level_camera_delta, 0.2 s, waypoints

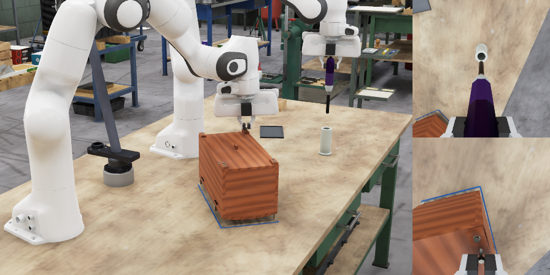R 122 556 1792, 4 100 0, 100 -4 -2, 6. L 435 425 2076, 0 100 0, 97 0 -26, 28. Camera 757, 0 32 95, 100 1 0

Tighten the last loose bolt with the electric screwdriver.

R500499500500500501494 L500500500500500500473
